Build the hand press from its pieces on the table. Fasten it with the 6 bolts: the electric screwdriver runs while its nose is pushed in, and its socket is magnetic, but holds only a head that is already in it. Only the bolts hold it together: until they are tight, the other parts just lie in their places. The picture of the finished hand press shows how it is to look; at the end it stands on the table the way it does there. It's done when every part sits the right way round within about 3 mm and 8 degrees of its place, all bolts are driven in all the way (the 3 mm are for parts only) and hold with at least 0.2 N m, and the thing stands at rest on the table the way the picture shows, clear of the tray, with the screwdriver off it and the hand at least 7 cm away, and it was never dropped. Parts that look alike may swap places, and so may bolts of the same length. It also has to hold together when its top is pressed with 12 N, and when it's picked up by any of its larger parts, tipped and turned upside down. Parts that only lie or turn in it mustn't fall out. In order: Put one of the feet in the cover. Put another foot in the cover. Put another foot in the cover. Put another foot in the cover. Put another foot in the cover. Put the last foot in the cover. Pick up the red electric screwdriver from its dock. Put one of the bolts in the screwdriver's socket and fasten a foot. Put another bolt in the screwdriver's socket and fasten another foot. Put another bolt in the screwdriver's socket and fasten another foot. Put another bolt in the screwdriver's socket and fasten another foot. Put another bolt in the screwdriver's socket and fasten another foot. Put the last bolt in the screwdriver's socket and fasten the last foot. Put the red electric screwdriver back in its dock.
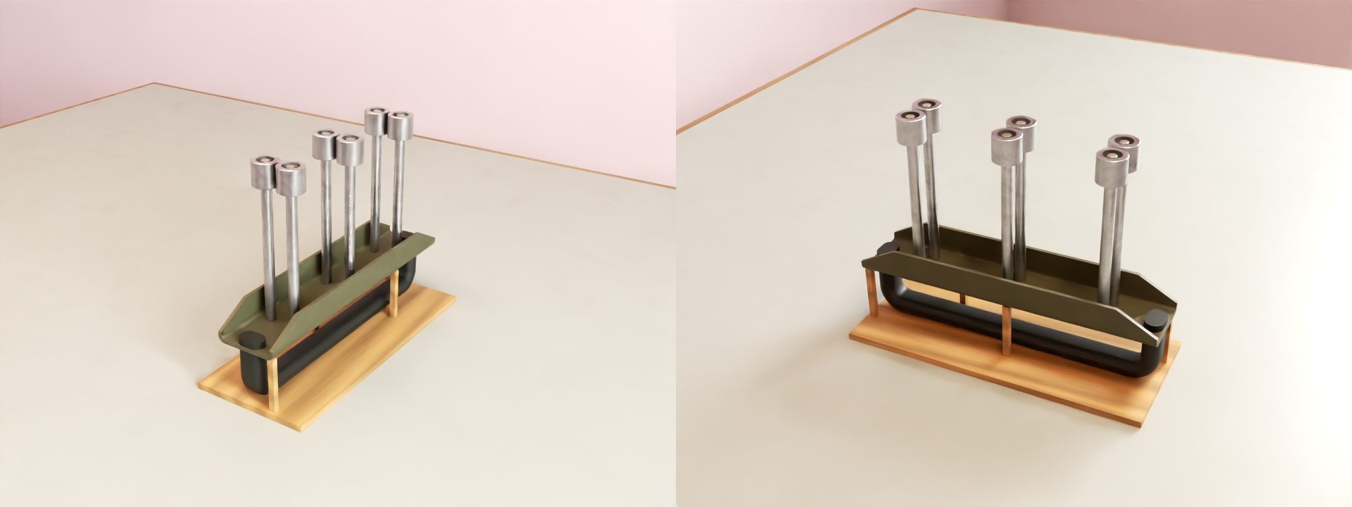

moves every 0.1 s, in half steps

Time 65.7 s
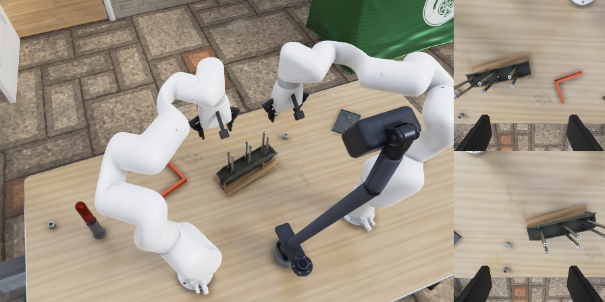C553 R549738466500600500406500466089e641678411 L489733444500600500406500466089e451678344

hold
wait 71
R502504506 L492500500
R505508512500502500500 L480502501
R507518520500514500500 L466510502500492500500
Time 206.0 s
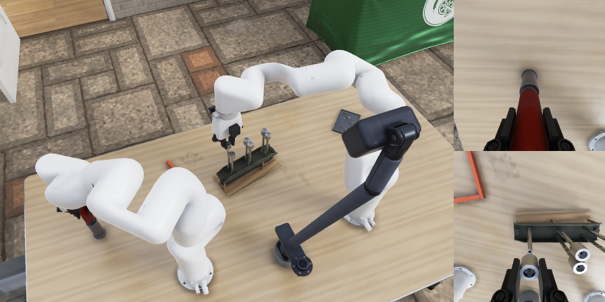C553 R499756450500600500584500554023e604682433 L376773391500600500594500534034e467676349

R500512502
R500512502
R498510500
R500510500
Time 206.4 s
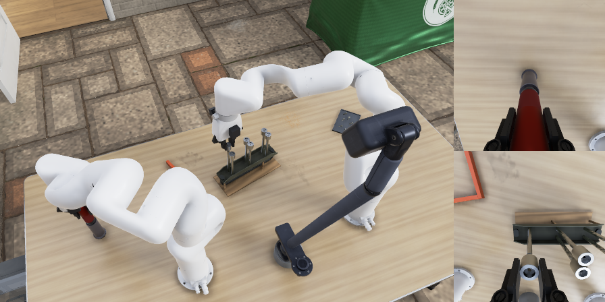C553 R499758451500600500584500554023e604682434 L376773391500600500594500534034e467676349

R500510500
R500510500
R500512500
R500512500
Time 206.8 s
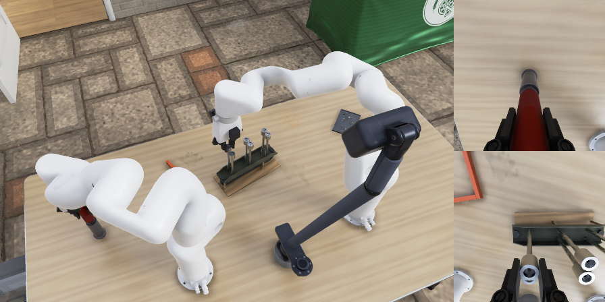C553 R499761451500600500584500554023e603683434 L376773391500600500594500534034e467676349

R500510498
R502510500
R502510500
R500512502
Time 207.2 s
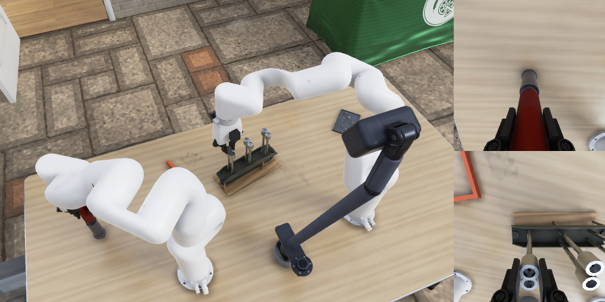C553 R499763450500600500584500554023e603683435 L376773391500600500594500534034e467676349

R498510500
R500508500
hold
hold
R500502500
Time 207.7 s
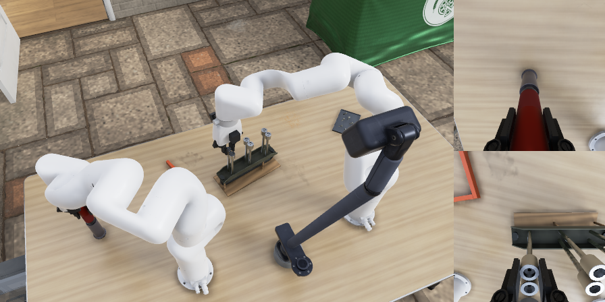C553 R499765450500600500584500554023e603683435 L376773391500600500594500534034e467676349

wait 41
R500502500500500500515
hold
hold
hold
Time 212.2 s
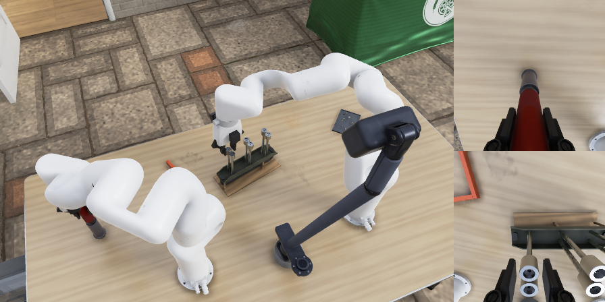C553 R499765451500600500584500554039e603683435 L376773391500600500594500534034e467676349

hold
hold
R500496500 L500496500
R500484500 L500484500
R502472506 L498462500
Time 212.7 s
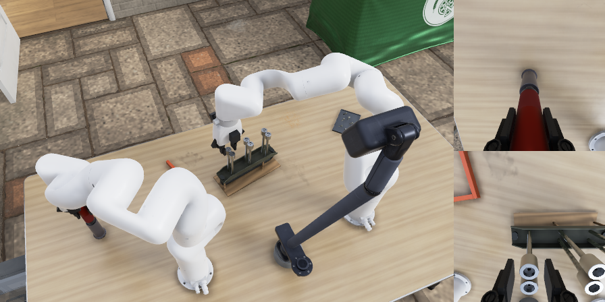C553 R499764450500600500584500554038e603683435 L376772391500600500594500535034e468676348

R507468522 L496428502
R518474545 L498406502
R531484571500498500500 L500400500
R542496586498496498500e521500513 L502410500
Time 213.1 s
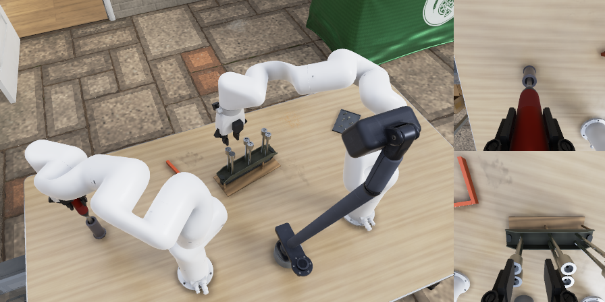C553 R503758459499600500584501555038e606682434 L376755391500600500594500534034e471676345

R551504594500494498500 L500430504
R552508592500494500500 L507456514
R558510585500494500500 L522474535
R564514587500496500476 L537480558
